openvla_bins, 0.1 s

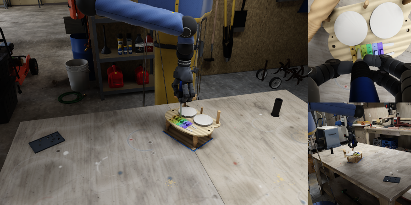R 133 -13 1225, -2 90 44, 44 40 -80, 14, tips 0 -21 157, 15 16 160, -15 16 160. Base. Camera 793, 0 -87 -50

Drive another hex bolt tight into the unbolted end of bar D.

128 128 128 128 128 128 1 128 128 128 128 128 128 128 128 128 128 128 128
